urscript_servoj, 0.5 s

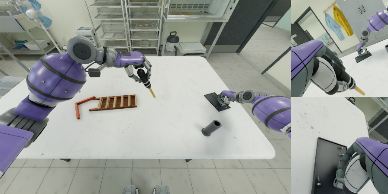R joints 61 56 -42 56 71 -35 -4, 567 -513 769, 3 -1 -100, 99 -12 3, 0, tips 18 39 106, 19 51 108, 6 44 64, -10 42 56. L joints 74 36 -36 113 82 -63 -14, 487 6 1051, 11 -41 -91, -33 84 -42, 22, tips 15 -25 125, 24 -62 125, 6 -61 126, -10 -43 56. Torso joints 431. Base. Head 0 50. Camera 163 0 1309, 64 0 -77, 0 -100 0
servoj([1.0583, 0.9829, -0.7246, 0.9765, 1.2320, -0.6136, -0.0779]) # right
rq_move(255) # right
set_thumb([0.018, 0.039, 0.106]) # right
set_index([0.019, 0.051, 0.108]) # right
set_middle([0.006, 0.044, 0.064]) # right
set_ring([-0.010, 0.042, 0.056]) # right
servoj([1.2919, 0.6267, -0.6354, 1.9697, 1.4393, -1.1065, -0.2423]) # left
rq_move(197) # left
set_thumb([0.015, -0.025, 0.125]) # left
set_index([0.024, -0.062, 0.125]) # left
set_middle([0.006, -0.061, 0.126]) # left
set_ring([-0.010, -0.043, 0.056]) # left
set_torso([0.431])
set_base([0.000, 0.000, 0.0000])
set_head([0.0000, 0.8732])

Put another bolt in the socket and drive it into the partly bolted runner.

servoj([1.0244, 0.9749, -0.6015, 0.8692, 1.6411, -0.7608, -0.8170]) # right
set_thumb([0.018, 0.044, 0.104]) # right
set_index([0.020, 0.046, 0.105]) # right
set_middle([0.006, 0.044, 0.063]) # right
servoj([1.2927, 0.6271, -0.6350, 1.9700, 1.4399, -1.1069, -0.2417]) # left
rq_move(237) # left
set_thumb([0.017, -0.047, 0.118]) # left
set_index([0.022, -0.053, 0.122]) # left
set_middle([0.006, -0.050, 0.122]) # left
